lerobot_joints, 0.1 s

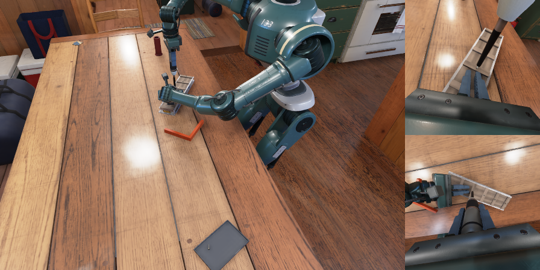R joints 103 49 -104 111 -83 84 57, 426 -203 214, 0 0 -100, 5 -100 0, 30. L joints 59 2 -85 57 -67 49 -73, 443 -177 42, -21 -77 -61, -97 26 1, 10. Torso joints 390. Base. Camera 584 914 822, -18 -70 -69, -97 26 0
{"right_j1.pos": 103.4, "right_j2.pos": 49.5, "right_j3.pos": -103.5, "right_j4.pos": 111.2, "right_j5.pos": -83.4, "right_j6.pos": 83.9, "right_j7.pos": 57.5, "right_grip.pos": 28, "left_j1.pos": 58.9, "left_j2.pos": 1.7, "left_j3.pos": -85.0, "left_j4.pos": 57.4, "left_j5.pos": -67.0, "left_j6.pos": 48.8, "left_j7.pos": -72.8, "left_grip.pos": 9, "t1.pos": 390.1, "forward.pos": 0.0, "left.pos": 0.0, "turn_left.pos": 0.0}

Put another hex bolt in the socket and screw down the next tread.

{"right_j1.pos": 103.5, "right_j2.pos": 49.4, "right_j3.pos": -103.5, "right_j4.pos": 111.1, "right_j5.pos": -83.3, "right_j6.pos": 84.0, "right_j7.pos": 57.4, "right_grip.pos": 0, "left_j1.pos": 58.8, "left_j2.pos": 1.6, "left_j3.pos": -85.2, "left_j4.pos": 57.1, "left_j5.pos": -67.1, "left_j6.pos": 49.0, "left_j7.pos": -72.8, "left_grip.pos": 9, "t1.pos": 390.0, "forward.pos": 0.0, "left.pos": -0.2, "turn_left.pos": 0.0}
